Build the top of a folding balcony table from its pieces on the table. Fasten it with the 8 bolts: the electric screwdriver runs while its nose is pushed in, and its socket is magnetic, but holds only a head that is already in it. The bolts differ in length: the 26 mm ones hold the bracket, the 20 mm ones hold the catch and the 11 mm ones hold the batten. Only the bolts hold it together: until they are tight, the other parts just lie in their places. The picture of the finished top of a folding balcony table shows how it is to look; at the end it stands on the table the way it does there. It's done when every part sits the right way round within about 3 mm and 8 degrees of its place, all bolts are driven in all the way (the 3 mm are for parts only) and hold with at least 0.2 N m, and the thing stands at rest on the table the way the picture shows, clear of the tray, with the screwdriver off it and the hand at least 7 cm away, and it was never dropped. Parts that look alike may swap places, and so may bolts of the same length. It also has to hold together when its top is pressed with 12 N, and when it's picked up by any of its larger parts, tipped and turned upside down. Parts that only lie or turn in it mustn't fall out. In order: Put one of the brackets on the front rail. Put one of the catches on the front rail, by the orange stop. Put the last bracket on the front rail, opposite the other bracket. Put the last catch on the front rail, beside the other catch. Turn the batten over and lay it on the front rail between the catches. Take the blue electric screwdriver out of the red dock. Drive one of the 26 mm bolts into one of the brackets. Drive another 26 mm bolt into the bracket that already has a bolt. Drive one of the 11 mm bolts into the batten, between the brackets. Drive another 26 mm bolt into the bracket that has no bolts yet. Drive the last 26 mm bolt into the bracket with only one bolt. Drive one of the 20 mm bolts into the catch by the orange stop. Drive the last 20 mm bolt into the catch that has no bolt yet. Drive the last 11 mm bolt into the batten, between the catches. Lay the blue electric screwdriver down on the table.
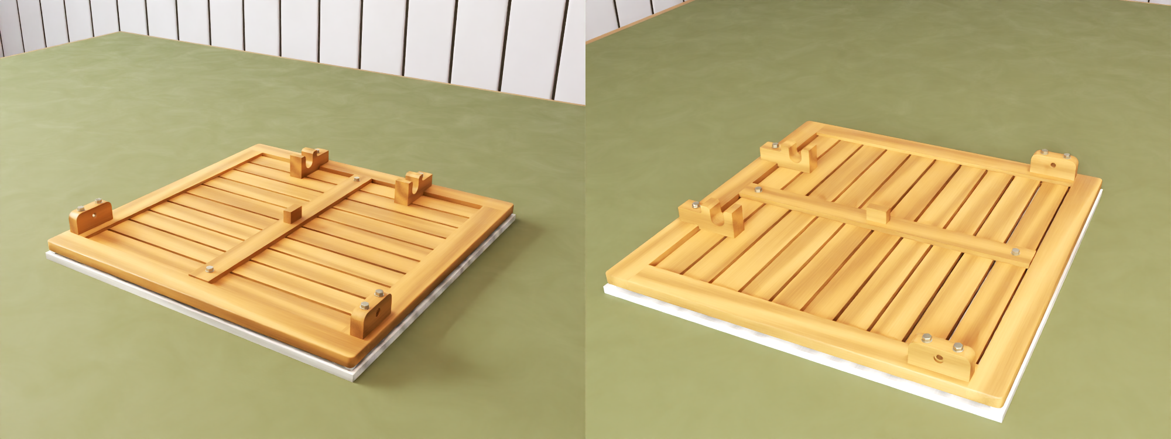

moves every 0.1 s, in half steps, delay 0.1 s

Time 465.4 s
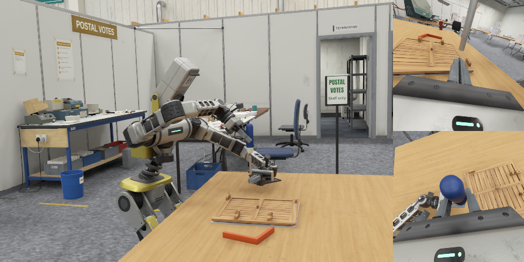C507 R559567705567570477468500405033e475529662 L556613705443503418418500557002e556593813

R497508504
R498510502
R500512502
R502510500 L500498500
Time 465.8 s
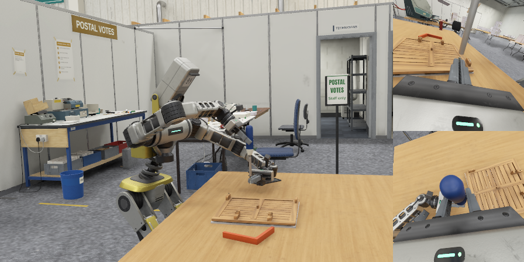C507 R558569705567570477468500405033e476530662 L556613706443503418418500557002e556593813

R500508502
R498506502
R498508502 L500500500
R498508502
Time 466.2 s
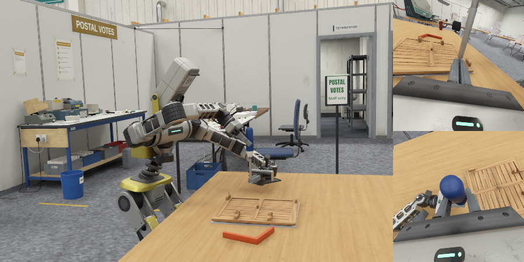C507 R558571705567570477468500405033e476531662 L556613705443503418418500557002e556592813

R498510502
R498512502
R500512502
R500512500
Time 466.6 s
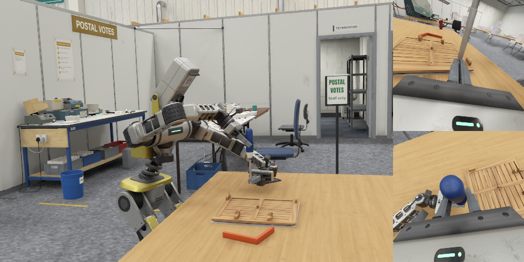C507 R558573706568570477468500405033e476531662 L556614706443504418418500557002e556592813

R500512500
hold
hold
hold
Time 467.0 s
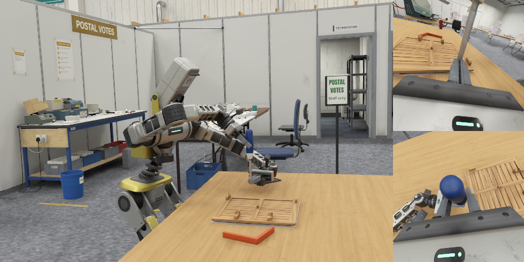C507 R558573706568570477468499405033e477532662 L556614706443504418418500557003e556592813

hold
R500504500
R500500500
R500498498
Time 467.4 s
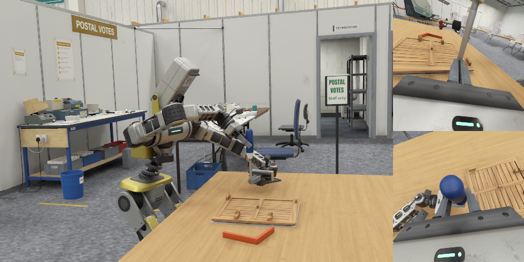C507 R558573706568570477468500405033e476532662 L556614706443504418418500557003e556592813

hold
R500502500
R500502500
hold
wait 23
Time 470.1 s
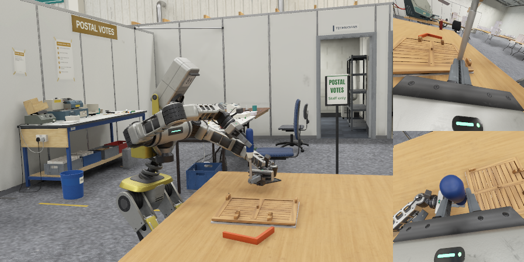C507 R559572705568570477468500405033e476531662 L556613705443504418418500557002e556592813

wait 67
L500498500500500500514
L500498500500500500510
hold
R500494500 L501504504
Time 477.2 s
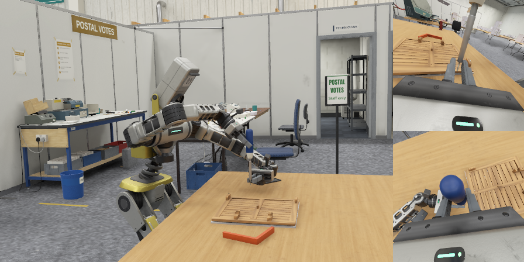C507 R559573705567570477468500405033e477531662 L556613705443504418418500557012e556592813

R500490500 L503502507
R500482500 L508500512
R498478500 L513500517500500500497
R489474496 L516502523501502496500
